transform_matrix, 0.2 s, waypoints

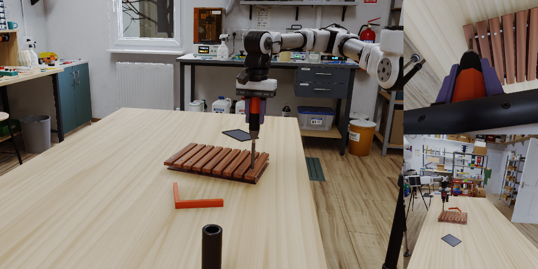R 611 -73 208, -1 0 -100, 97 -23 -1, 31. Base. Camera 604 1042 494, 14 -95 -29, -99 -15 1
matrix: 0.229 0.973 -0.009 0.611 0.973 -0.229 0.004 -0.073 0.001 -0.010 -1.000 0.208; gripper: 0.031
base: 0.000 0.000 0.000

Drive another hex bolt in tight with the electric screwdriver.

matrix: 0.243 0.970 0.002 0.611 0.970 -0.243 0.008 -0.074 0.009 0.000 -1.000 0.207; gripper: 0.000
